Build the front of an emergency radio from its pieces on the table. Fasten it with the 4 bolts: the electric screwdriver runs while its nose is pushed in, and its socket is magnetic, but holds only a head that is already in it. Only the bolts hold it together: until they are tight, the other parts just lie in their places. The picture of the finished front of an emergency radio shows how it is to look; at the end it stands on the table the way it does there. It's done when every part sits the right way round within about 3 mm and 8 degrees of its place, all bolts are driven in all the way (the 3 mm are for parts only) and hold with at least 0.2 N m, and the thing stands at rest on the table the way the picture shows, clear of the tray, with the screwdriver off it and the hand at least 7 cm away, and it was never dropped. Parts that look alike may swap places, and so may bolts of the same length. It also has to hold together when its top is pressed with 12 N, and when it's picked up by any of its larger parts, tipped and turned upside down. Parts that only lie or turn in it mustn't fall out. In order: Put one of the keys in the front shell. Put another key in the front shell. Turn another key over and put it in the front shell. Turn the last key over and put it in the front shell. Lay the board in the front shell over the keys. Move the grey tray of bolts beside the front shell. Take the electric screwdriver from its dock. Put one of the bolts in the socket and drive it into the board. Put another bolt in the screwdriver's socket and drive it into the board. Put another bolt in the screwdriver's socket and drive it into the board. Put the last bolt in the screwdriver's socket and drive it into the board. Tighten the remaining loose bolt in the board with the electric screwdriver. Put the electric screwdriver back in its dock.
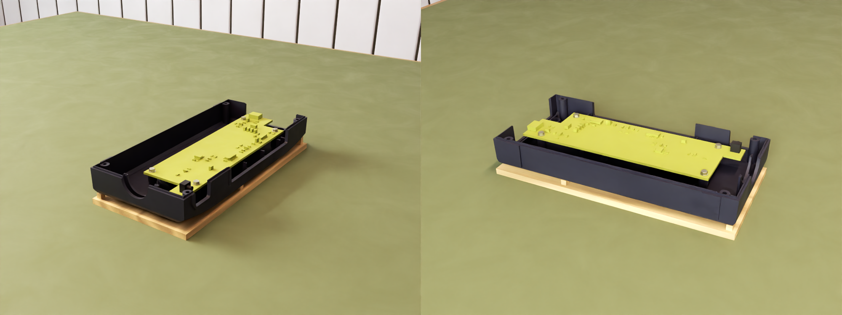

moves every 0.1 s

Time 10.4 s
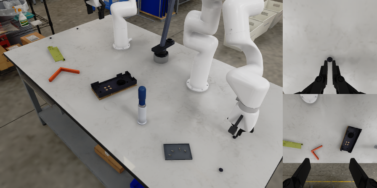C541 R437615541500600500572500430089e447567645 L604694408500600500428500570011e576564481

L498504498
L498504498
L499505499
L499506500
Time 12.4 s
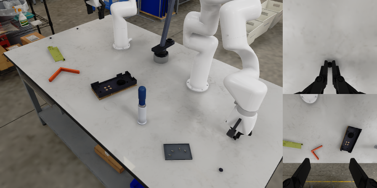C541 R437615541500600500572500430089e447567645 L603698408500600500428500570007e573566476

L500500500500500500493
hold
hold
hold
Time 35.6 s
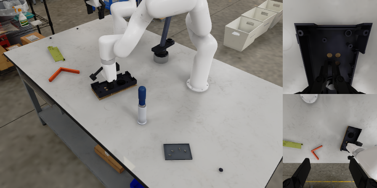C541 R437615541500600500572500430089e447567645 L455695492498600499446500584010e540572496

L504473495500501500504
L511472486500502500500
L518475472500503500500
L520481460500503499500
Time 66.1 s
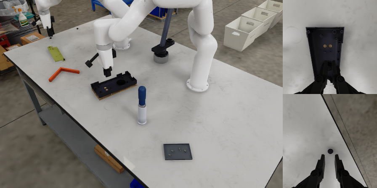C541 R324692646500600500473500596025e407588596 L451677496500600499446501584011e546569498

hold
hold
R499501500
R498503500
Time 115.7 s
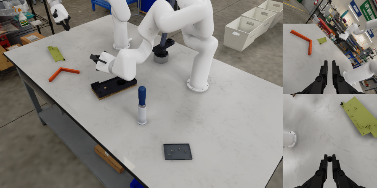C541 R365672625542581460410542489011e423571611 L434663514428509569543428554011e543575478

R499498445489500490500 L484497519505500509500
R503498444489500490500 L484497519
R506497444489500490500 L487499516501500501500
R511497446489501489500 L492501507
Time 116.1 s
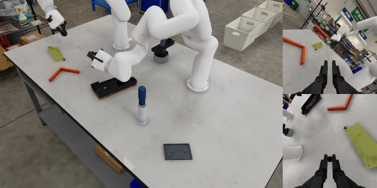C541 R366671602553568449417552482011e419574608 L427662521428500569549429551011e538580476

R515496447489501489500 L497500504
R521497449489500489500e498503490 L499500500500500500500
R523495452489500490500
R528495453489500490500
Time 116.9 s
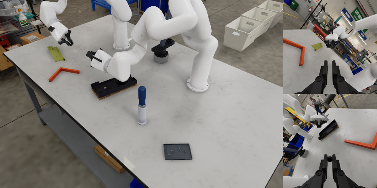C541 R388667563568532434435567465011e421574602 L426662522428500570549429551011e537580476

R536494459490500491500
R536493460490501491500
R536492459490501490500e505500488
R534493461491501491500
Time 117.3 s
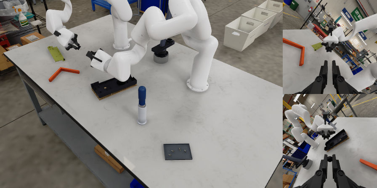C541 R403664546571513431444570455011e423574599 L426662522428500570549429551011e537580476

R532495463492500492500
R526496471494501494500
R523497476496500496500
R515499483
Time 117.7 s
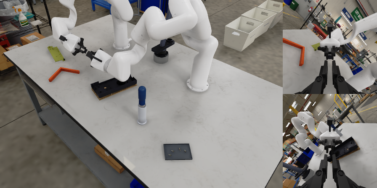C541 R415662533572500431451571449011e424574595 L426662522428500570549429551011e537580476

R513500486
R509500492
hold
hold
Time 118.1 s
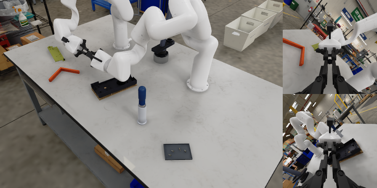C541 R419662529572500430451570449011e426574594 L426662522428500570549429551011e537580476

R500501500
hold
hold
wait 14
L499501502
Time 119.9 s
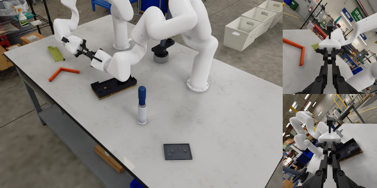C541 R419662529572500431451571449011e426574594 L426662522428500569549429551011e537580476

L498502503
L497502505500500501500
L496501504
L496500505
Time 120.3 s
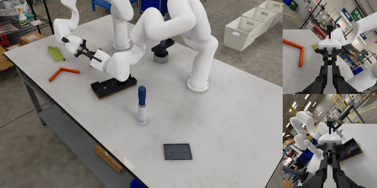C541 R419662529572500431451571449011e426574594 L425663524428499570550430551011e535581476

L496499503
L497500503
L498501502
L500500500
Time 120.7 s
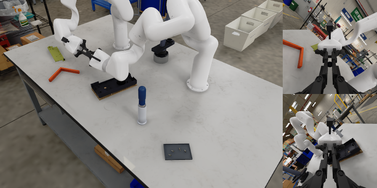C541 R419662529572500431451571449011e426574594 L424663524428499570550430551011e535582476

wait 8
L499500501
L498500501
L500500500
hold
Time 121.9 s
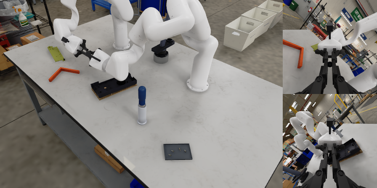C541 R419662529572500430451570449011e426574594 L424663524428499569550430551011e535582476

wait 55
L499500501
L498500501
L498500502
hold
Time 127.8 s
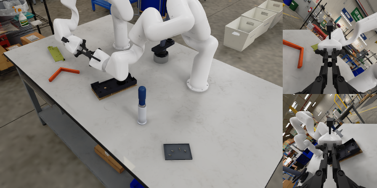C541 R419662529572500430451570449011e426574594 L424663525428500569550430551011e535582476

R500500500 L500500500
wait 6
L500500500500500500489
hold
hold
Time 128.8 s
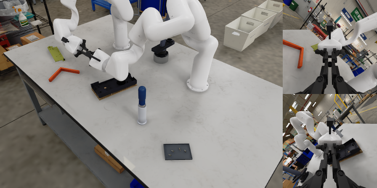C541 R419662529572500431451571449011e426574594 L424663524428499569550430551006e535582476

hold
hold
hold
hold
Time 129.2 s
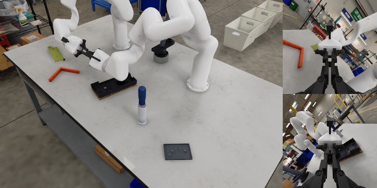C541 R419662529572500431451571449011e426574594 L424663524428499569550430551005e535582476

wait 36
R500500500500500500514
R500500500500500500511
hold
hold
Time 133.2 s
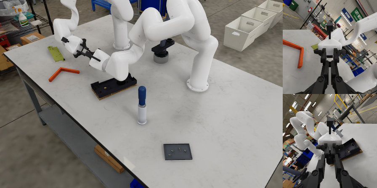C541 R419662529572500431451571449022e426574594 L424663524428500569550430551005e535582476

hold
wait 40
R497500504 L504500496
R492500509500500500540 L509501491500501499500
R485501515504501499540 L512504486497500493500
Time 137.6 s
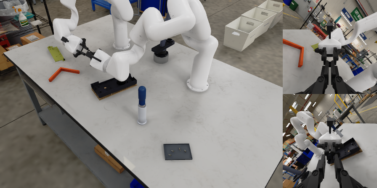C541 R417662531572500430451571449023e425574594 L426663523428500570549429551005e536581476

R481502517510500498540 L513508485493500486500
R478503518518501496540 L512511486489499479500
R478505518525502494536 L513516484487498473500
R477506519530504494500 L513515485486497471500
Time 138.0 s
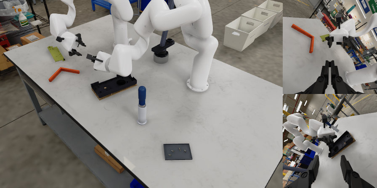C541 R409664538571512430454583468058e426572597 L431668517431528567529425560005e543574482

R478506519531505494500 L513515483485496471500
R478506519531506494500 L513515482484495471500
R477507519531508494500 L513515481483493472500
R476506518531510495500 L513514482483492473500
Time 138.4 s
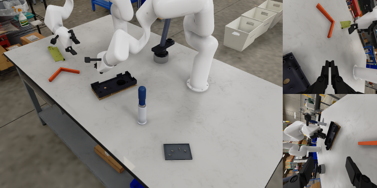C541 R399667546567537435461591512076e431569601 L437674509447566553494435576005e547569490

R478507519530512495500 L513514483482492474500
R477507520530513496500 L514513482482491474500
R476506520529515497500 L515514483481490474500
R476506519528516497500 L515514482481490475500
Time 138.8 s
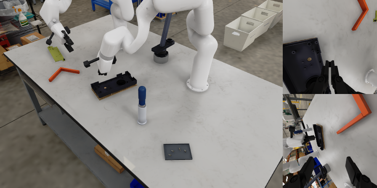C541 R389669554558559444474579556076e435567603 L443680502472592528464463585005e546569496

R477506520527517498500 L514513482481490477500
R477506519527519499500 L513515482482491480500
R476505519526520500500 L510518487486493485500
R477506519525521500500 L507520493491496490500
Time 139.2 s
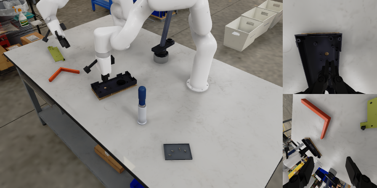C541 R380672561547575454492555583076e438565605 L447685496494600505448492585005e541572500

R477506519524522501500 L503518497
R475506521524524503500 L500512501
R477506520522523504500
R478506520521524505500
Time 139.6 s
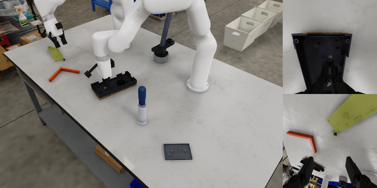C541 R370674569533589470521524595076e440565605 L448691495500600500446500584005e537574501

R478506520520525506500
R478507519519526507500
R477506520517527508500
R477506519516526509500
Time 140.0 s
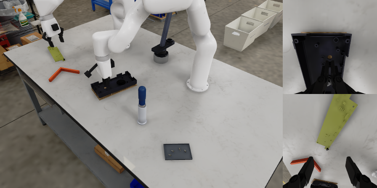C541 R359677579514598488558501581076e441564605 L448691495500600500446500584005e537574501

R478507520515526510500
R480509517513524511500
R484511516510520510500e498503487
R490513509506512506500
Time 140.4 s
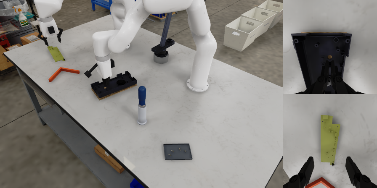C541 R350680586498600504582499557076e441565601 L448691495500600500446500584005e537574501

R496515505503505503500
R499512502
R501506500501500500500
hold
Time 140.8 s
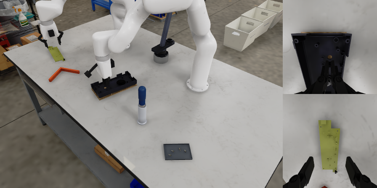C541 R349684587496600507585500553076e439567598 L448691495500600500446500584005e537574501

hold
hold
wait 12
L498503498
L495506496501500500500
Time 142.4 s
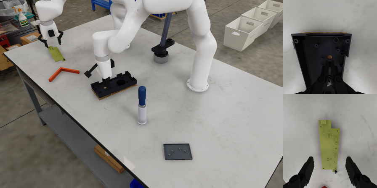C541 R349684587496600507585499553076e439567598 L448691495500600500446500584005e537574501

L496508496
L496507498
L498505500
hold
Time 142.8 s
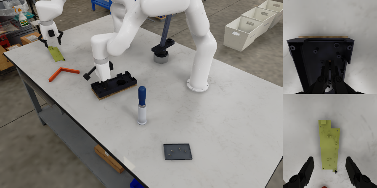C541 R349684587496600507585499553076e439567598 L447695493500600501446499584005e534576500

hold
hold
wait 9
L500500500501500500500
hold
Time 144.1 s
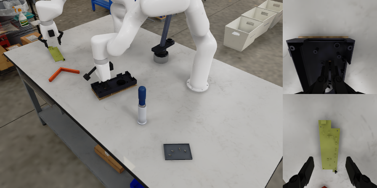C541 R349684587496600507585499553076e439567598 L447694493500600502446498584005e535576500

L500502500
L500503501
L501504501
L500502500
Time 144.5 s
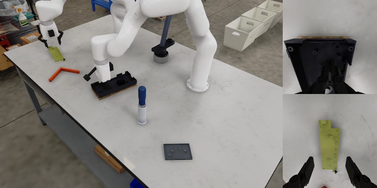C541 R349684587496600507585499553076e439567598 L447695493500600502446498584005e534576500

hold
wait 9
L500500500500500500514
L500500500500500500505
hold
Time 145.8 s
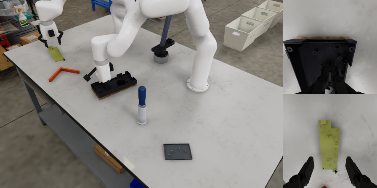C541 R349684587496600507585499553076e439567598 L447696493500600502446498584006e534576500

hold
hold
hold
hold
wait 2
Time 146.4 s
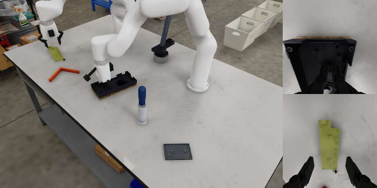C541 R349684587496600507585499553076e439567598 L447696493500600502446498584011e534576500

hold
hold
hold
hold
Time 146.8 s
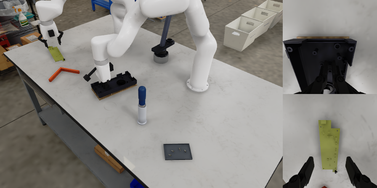C541 R349684587496600507585499553076e439567598 L447696493500600502446498584011e534576500

hold
hold
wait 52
L500495500
L500488500500500500540
